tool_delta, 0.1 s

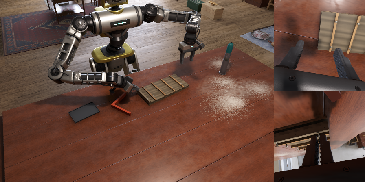R -6 827 995, 62 66 42, -54 -2 84, 6. L 296 712 1117, 0 100 0, -90 0 -43, 60. Base. Camera 880, 0 65 76, 100 1 0

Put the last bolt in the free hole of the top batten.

R499500502500500500494 L500500500 B500500500
